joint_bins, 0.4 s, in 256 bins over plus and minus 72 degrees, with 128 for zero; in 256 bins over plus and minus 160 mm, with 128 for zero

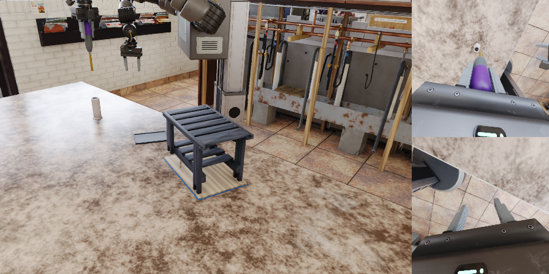R joints 107 38 -128 135 -61 -8 -74, 375 -273 185, 0 0 -100, 96 -27 0, 59. L joints 122 -12 -117 64 -70 42 -64, 567 -44 401, 3 -4 -100, -78 -63 0, 33. Torso joints 783. Base. Camera 384 1517 624, -22 -87 -44, -97 23 3

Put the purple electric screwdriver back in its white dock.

128 119 129 122 130 132 125 138 128 139 131 139 127 122 134 0 127 128 128 123
